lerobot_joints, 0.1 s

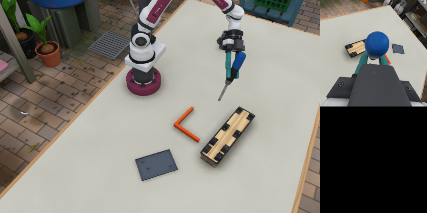R joints -32 24 109 -80 80 81, 405 28 990, 35 -70 -63, -70 -64 32, 29. Camera 539 -804 1764, -31 55 -78, 87 49 1
{"j1.pos": -31.6, "j2.pos": 24.4, "j3.pos": 108.5, "j4.pos": -79.8, "j5.pos": 80.4, "j6.pos": 80.9, "grip.pos": 36}

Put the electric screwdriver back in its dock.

{"j1.pos": -37.6, "j2.pos": 16.5, "j3.pos": 114.9, "j4.pos": -75.4, "j5.pos": 72.3, "j6.pos": 76.8, "grip.pos": 0}
